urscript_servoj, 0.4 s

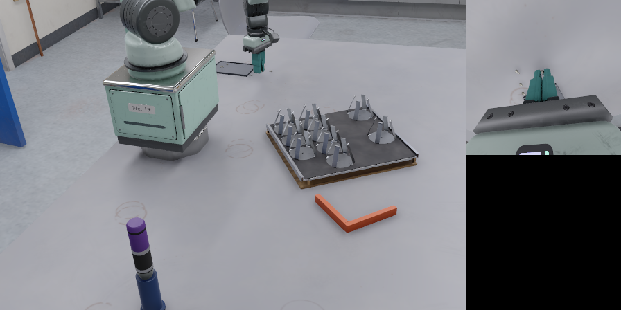R joints -54 69 39 92 -60 42 -37, 93 480 31, -1 0 -100, -36 -93 0, 6. Camera 714 -1230 812, -34 78 -52, 93 36 -7
servoj([-0.9378, 1.2098, 0.6730, 1.6009, -1.0493, 0.7361, -0.6518])
rq_move(239)

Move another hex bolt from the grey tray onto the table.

servoj([-0.8995, 1.2507, 0.7002, 1.5845, -1.1106, 0.7552, -0.9495])
rq_move(255)
